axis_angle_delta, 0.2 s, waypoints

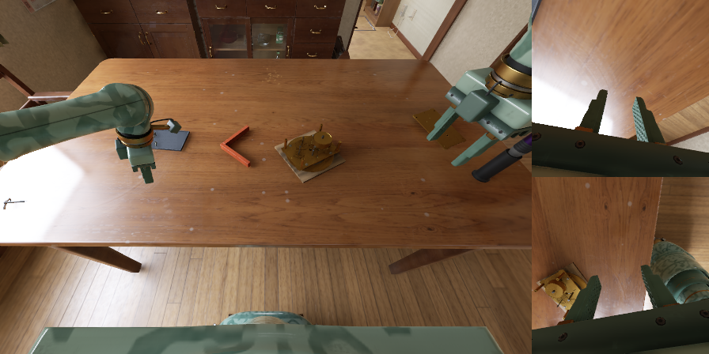R 436 -345 249, 0 1 -100, -97 -25 0, 56. L 495 320 86, -8 25 -97, -90 -43 -4, 36. Base. Head 0 55. Camera 166 0 535, 57 0 -82, 0 -100 0

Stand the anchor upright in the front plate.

right position: 0.0 0.0 0.0
left position: -0.6 5.2 -0.5; rotation: 0.93 0.26 -0.25 5.9
